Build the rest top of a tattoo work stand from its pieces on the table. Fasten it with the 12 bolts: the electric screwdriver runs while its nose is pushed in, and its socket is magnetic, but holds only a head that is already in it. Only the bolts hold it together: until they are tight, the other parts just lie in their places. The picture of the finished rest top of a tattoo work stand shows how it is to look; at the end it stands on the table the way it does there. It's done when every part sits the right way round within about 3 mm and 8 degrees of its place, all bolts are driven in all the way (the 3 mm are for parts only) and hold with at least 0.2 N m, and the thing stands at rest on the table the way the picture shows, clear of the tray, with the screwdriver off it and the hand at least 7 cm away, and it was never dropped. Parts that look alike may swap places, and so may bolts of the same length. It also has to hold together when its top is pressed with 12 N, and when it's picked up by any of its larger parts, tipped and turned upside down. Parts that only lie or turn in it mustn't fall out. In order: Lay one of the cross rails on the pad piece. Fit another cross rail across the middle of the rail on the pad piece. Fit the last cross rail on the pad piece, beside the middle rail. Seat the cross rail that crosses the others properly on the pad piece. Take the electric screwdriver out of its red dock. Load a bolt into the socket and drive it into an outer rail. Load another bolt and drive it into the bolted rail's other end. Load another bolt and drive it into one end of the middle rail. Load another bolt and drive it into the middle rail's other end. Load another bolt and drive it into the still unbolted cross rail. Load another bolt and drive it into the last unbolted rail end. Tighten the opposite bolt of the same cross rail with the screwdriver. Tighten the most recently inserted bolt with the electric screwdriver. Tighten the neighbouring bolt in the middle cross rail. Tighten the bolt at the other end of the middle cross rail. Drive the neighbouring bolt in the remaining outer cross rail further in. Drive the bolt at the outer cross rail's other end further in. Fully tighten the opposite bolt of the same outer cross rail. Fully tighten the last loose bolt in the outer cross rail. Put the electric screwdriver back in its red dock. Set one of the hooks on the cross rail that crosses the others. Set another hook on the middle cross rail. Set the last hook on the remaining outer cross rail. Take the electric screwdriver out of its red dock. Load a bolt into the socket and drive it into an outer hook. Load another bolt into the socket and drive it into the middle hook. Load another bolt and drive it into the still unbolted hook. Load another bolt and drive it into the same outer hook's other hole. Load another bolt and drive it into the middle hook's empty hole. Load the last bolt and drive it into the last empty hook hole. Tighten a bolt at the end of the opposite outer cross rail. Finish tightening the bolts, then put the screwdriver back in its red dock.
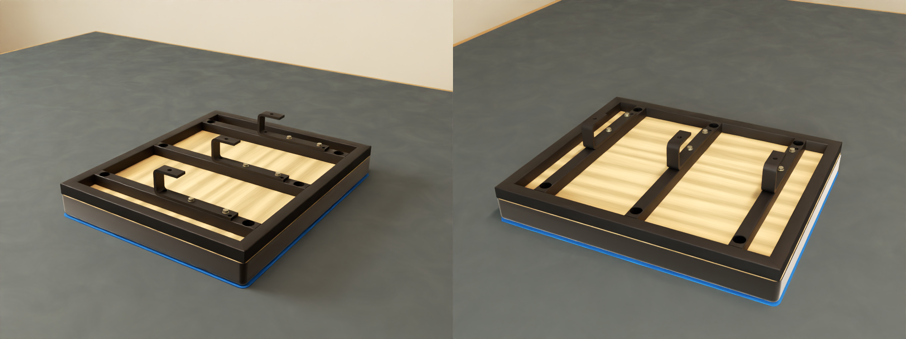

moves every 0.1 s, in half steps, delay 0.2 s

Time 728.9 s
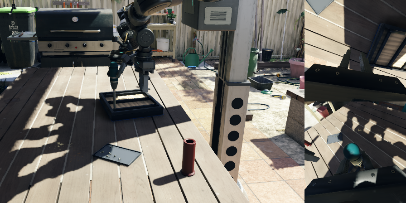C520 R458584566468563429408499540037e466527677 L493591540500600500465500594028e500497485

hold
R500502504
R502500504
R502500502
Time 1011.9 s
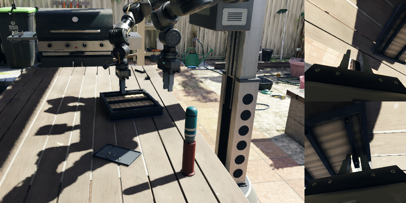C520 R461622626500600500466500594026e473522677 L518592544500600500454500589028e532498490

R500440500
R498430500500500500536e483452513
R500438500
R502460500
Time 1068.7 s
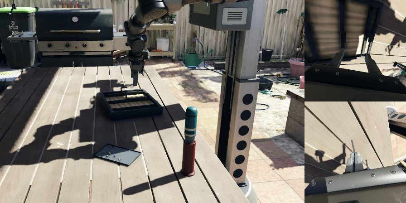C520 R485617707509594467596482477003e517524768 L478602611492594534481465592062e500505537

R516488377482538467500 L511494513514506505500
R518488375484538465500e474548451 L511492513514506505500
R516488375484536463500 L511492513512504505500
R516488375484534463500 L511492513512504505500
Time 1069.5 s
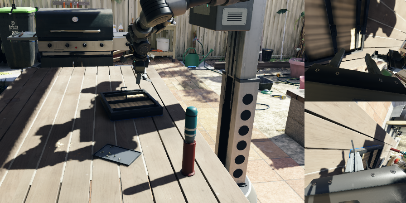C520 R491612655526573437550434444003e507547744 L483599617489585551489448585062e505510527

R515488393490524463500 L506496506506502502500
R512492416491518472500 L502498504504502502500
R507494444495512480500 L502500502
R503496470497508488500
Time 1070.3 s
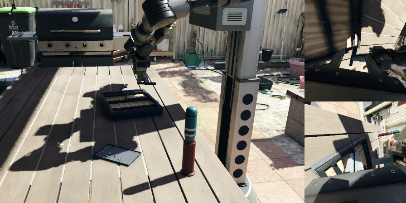C520 R495609627533556424512418444003e507558728 L484598618488582556493443582062e506512525

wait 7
L500502500500500500468
L500506504
L500514510
L499522516
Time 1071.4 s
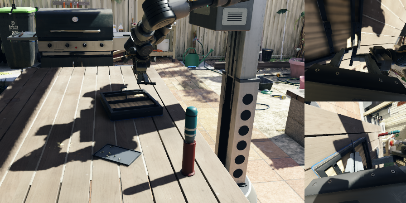C520 R495609627533556424512418444003e507558728 L484598618488582556493443582058e506512526

L497530520498500498500
L497532520e493518530
L497530520
L497522516
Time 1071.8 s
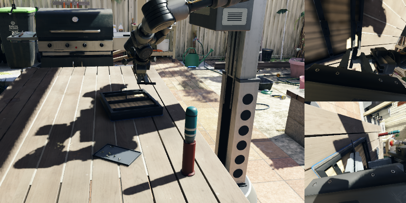C520 R495609627533556424512418444003e507558728 L483603621489582556492444582030e505516530

L498514510
hold
hold
L500500500500500500470
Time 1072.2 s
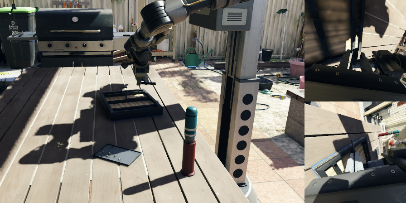C520 R495609627533556424512418444003e507558729 L483607624489583555492444582030e505518533

hold
hold
hold
hold
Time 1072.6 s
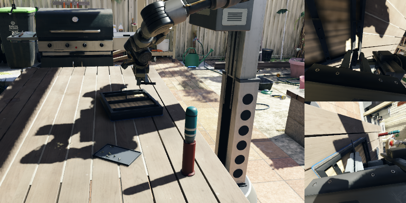C520 R495609627533556424512418444003e507558729 L483607624489583555492444582013e505518533

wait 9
R500500500500500500514
R500500500500500500512
hold
hold
R500498500
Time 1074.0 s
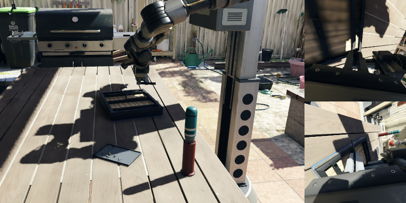C520 R495609627533556424512418444013e507558729 L483607624489583555492444582013e505518533

R498492510
R491484522
R484474535
R480468543 L500500498
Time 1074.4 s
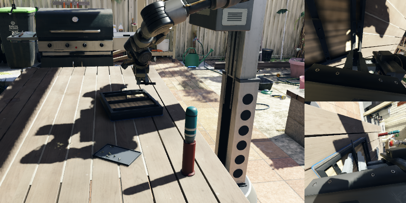C520 R494608628533556424512418444015e506557730 L483607624489583555492444582013e505518533

R482470541 L499502486496498498500
R486476533 L497504470490496496500
R493488518 L495506444480492493500
L494510418472490489500
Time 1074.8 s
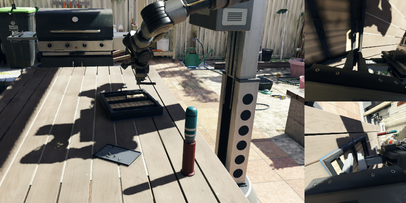C520 R491603636533556424512418444015e506553736 L483607623489584554491445583013e505518533

L491512395465486486500e488454495
R500500498 L491514383461486484500
L490514377457484486500
L490514377457484486500
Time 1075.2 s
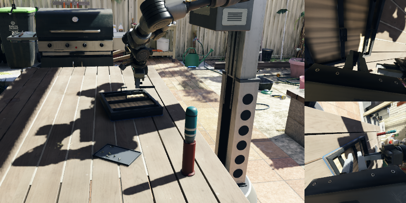C520 R490602637533556424512418444015e505552737 L481610606492593536481463591013e503510531

L493516390461486488500
L494520406466488490500
L495526434474490495500
L496530460484494497500e495508520
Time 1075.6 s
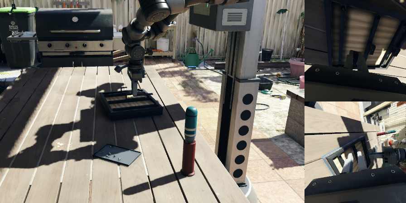C520 R490602637533556424512418444015e505552737 L480613583498600510470490595013e502506533

L499526482
L500518494
L502508500
hold
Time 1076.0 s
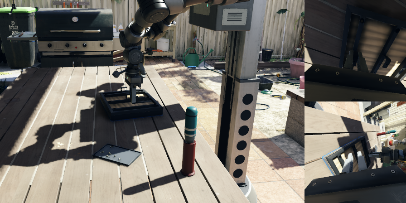C520 R490602637533556424512418444015e505552737 L479617576500600500466500594013e501508535

hold
hold
hold
hold
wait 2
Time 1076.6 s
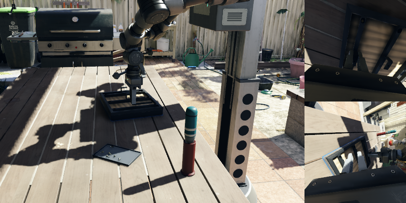C520 R490602637533556424512418444015e505552737 L479619576500600500466500594013e501508535

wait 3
L500500500
L500504500
L502508500
L502510500
L500510500e506518496
L500510500
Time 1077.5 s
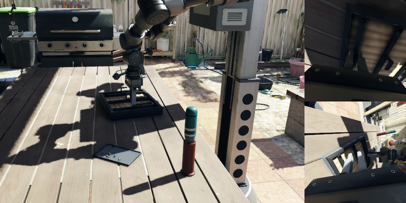C520 R490602637533556424512418444015e505552737 L479620576500600500466500594013e502509536

L502508500e508520494
L502506500
L500506502
hold
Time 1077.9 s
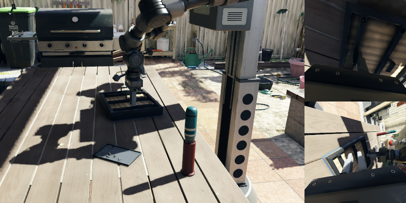C520 R490602637533556424512418444015e505552736 L479621576500600500466500594013e503512535

hold
hold
hold
hold
hold
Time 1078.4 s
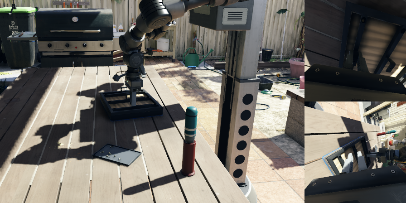C520 R490602637533556424512418444015e505552736 L479621576500600500466500594013e503513535

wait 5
L502504502
L504502502
L502502502
L500502504
L498502502
hold
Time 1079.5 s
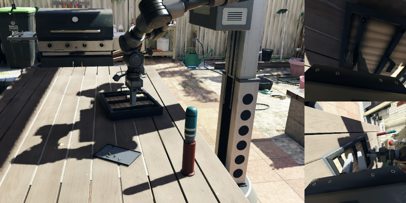C520 R490602637533556424512418444015e506552736 L479621576500600500466500594013e503513535

L500502500
hold
L502504500
hold
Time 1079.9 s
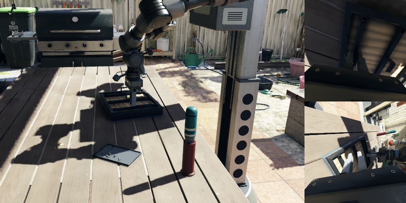C520 R490602637533556424512418444015e506552736 L479621576500600500466500594013e503513535

L500506502
hold
hold
hold
hold
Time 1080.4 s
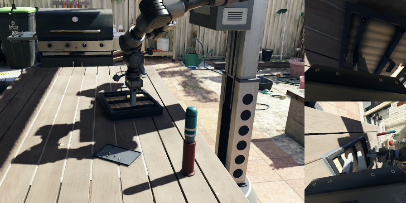C520 R490602637533556424512418444015e506552736 L479621576500600500466500594013e503513535

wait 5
L500506502500500500514
L500506502500500500513
hold
hold
L502494498
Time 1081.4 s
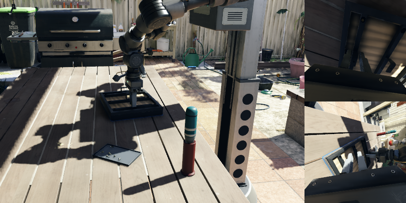C520 R490602637533556424512418444015e506552736 L479622576500600500466500594026e503513536

L502482498
L500464498
L500442500
L500432502500500500536
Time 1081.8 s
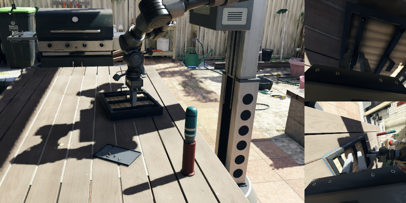C520 R490602637533556424512418444015e506552736 L479619576500600500466500594026e503511534

L500440500500500500500
L500460500
L500480498
L502496500
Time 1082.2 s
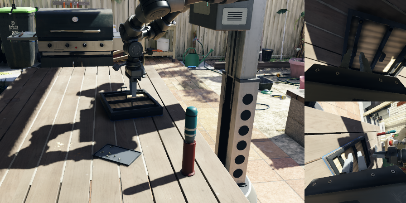C520 R490602637533556424512418444015e506552736 L479607576499600500466500594040e502503531

hold
hold
hold
hold
hold
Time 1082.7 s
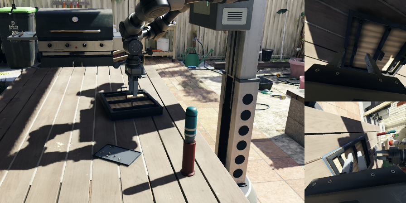C520 R490602637533556424512418444015e506552736 L479607576500600500466500594062e502503531

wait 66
B500500501
R500500496500498500500 L502498496 B500500507
R501500488500496500500 L507498486500496500500 B500500516
R499498476500494500500 L513500473500494500500 B500500527
R500498468502492500500 L518502465502492500500 B500500537
R501498464502490500500 L523502462502490500500 B500500545
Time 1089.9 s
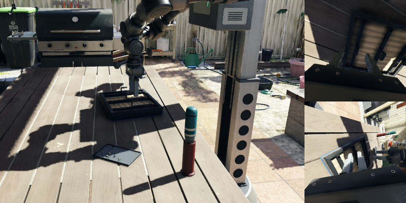C520 R490602633536556425515418445015e500552730 L482606571500600500462500593062e507503525

R504500464500490500500 L524500465500490500500 B500500553
R507500469500492500500 L523500469500492500500e516492472 B500500560
R505500473500492502500 L523498474500492500500 B500500567
R506498475500492502500 L524498477500492500500 B500500574
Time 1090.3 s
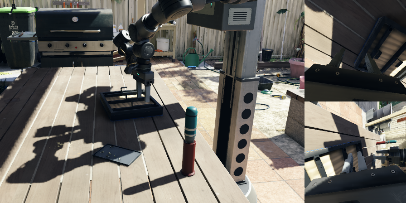C520 R491602615549556433524418448015e487552714 L494607553500600500447500585062e523503511

R509500478500494500500 L523500480500494500500 B500500577
R509500480500496500500 L519500481500494500500 B500500581
R508500486502496501500 L516500487 B500500584
R507498490 L512498495500496500500 B500500584
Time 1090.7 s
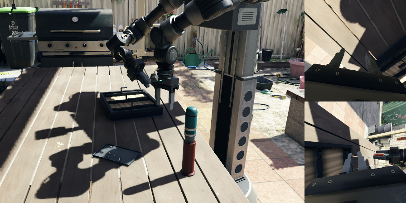C520 R501602586566556450538418458015e469553675 L521607528500600500425500566062e563502493

R505498496500498500500 L508498498 B500500583
B500500582
R498500503 L499500502 B500500580
R496500505 L492500503500502500500 B500500575
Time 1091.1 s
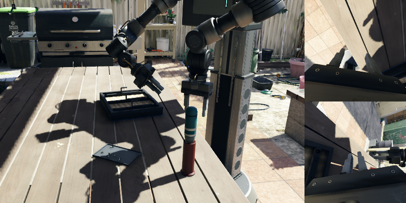C520 R516602564577556469548418469015e463552642 L551607513500600500410500543062e600502489

R492500509500504500500 L486500506500504500500 B500500569
R487500512 L480498505500506500500 B500500563
R483500514500506500500 L475498505 B500500557
R483500513500506500500 L471498505500506500500 B500500549
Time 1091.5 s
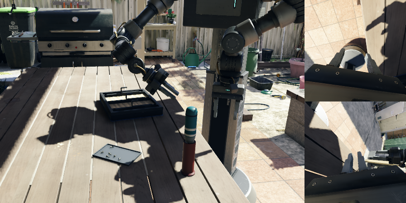C520 R532602550581556485553418479015e463552617 L576607507500600500403500524062e627502494

R479500515500508500500 L468500503500506500500 B500500540
R475498516500508500500 L466500503500508500500 B500500532
R473500517500508500500 L462500502500508500500 B500500522
R472500519499510498500 L458500504499510498500 B500500511
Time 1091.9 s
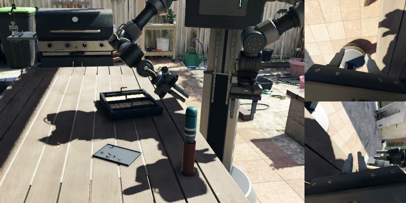C520 R539602545582557492555418484015e463553608 L588607506500600500401500516062e637502499

R470500519499510498500 L456500504497510499500
R472500520500508500500e477492536 L461500504498510501500
R479500512500506500500 L471500502500506500500
R492500507500504500500 L485500502
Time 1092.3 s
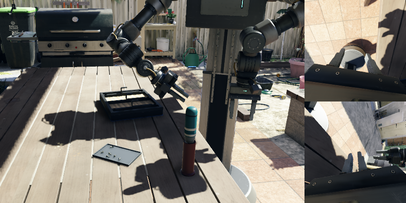C520 R538602546582556491554418483015e460552610 L585607506500600500402500518062e635503502

L496500500500502500500
hold
hold
hold
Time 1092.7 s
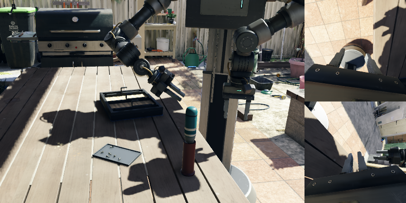C520 R535602548582556488554418481015e458551613 L581607507500600500402500521062e631503502

hold
hold
R500500500
hold
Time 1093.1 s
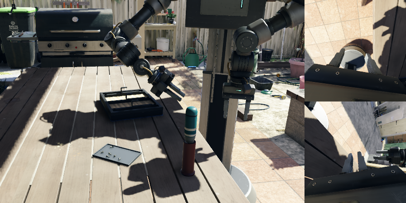C520 R535602548582556488554418481015e458551613 L581607507500600500402500521062e631503502

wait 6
R502498495493498504500
R501496486483494507540
R502492471467486514540
R504490459451480523540
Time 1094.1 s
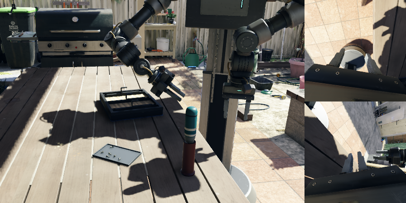C520 R535601547581557486556418486016e458551613 L581607507500600500402500521062e631503502

R507486446438472532539
R504484438430468539500
R501482433428464543500
R501482433430462546500
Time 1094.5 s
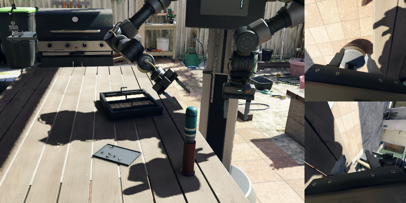C520 R535599537572565476569433527070e458549608 L581607507500600500402500521062e631503502

R501482433434460550500
R502480435438458553500
R502480435440456556500
R502480435443456557500
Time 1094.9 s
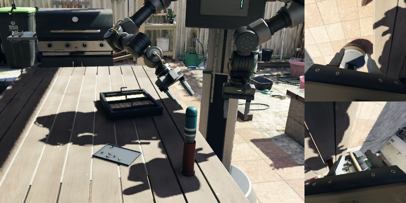C520 R536596524558572462571480568070e460547600 L581607507500600500402500521062e631503502

R502480435447456561500
R502480435451456564500
R502478435455454567500
R501480436458454569500e522464437
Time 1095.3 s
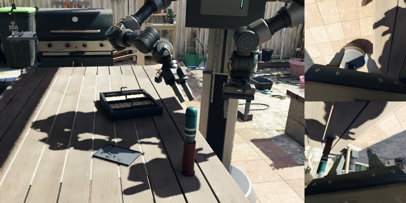C520 R536592511541576449544533584070e463543590 L581607507500600500402500521062e631503502

R502478435462454572500
R502478435466454574500
R502478435471454576500
R500478438477454577500
